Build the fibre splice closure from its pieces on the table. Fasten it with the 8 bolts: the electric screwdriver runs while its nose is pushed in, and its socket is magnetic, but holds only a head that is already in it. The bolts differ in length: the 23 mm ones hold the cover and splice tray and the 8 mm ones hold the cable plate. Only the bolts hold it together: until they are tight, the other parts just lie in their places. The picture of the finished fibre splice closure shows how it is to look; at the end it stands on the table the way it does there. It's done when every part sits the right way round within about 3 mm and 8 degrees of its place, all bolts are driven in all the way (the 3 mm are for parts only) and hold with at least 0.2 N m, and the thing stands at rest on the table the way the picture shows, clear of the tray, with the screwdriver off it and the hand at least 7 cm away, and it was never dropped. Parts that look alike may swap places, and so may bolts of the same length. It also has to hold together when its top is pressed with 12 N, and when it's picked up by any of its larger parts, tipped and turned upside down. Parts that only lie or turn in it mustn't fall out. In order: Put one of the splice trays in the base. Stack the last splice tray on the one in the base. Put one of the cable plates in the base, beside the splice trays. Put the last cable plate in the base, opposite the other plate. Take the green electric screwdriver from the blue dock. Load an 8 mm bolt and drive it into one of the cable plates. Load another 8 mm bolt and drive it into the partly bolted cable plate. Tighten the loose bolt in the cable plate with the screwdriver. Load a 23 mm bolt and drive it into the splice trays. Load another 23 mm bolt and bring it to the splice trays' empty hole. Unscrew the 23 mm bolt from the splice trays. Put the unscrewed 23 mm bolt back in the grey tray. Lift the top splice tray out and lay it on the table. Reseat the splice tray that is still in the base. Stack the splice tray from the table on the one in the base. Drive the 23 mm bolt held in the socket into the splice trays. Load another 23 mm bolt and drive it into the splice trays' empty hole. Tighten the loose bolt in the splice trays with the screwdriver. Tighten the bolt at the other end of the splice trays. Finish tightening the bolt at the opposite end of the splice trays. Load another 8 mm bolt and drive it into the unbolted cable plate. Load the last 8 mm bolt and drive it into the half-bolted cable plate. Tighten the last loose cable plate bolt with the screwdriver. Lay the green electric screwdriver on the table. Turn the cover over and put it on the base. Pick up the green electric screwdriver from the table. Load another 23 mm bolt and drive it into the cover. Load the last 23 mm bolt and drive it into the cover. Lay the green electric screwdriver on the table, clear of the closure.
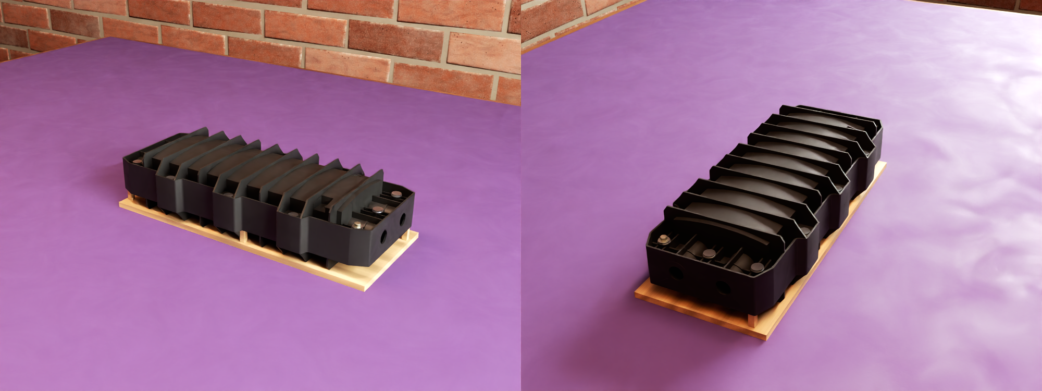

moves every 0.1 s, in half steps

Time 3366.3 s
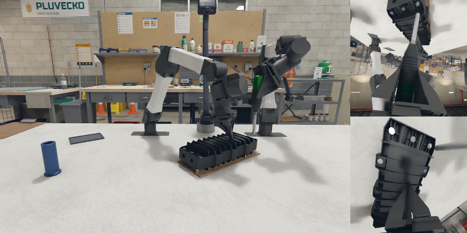C513 R557553421526595485588470464002 L576519427418557491509497400035

hold
hold
hold
hold
hold
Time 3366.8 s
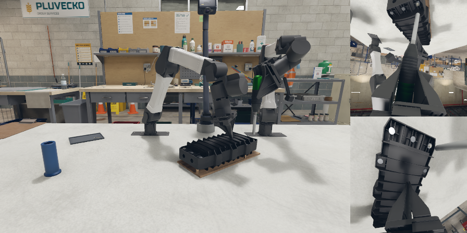C513 R557553421526595485588470464002 L576519427418557491509497400035

hold
hold
hold
hold
hold
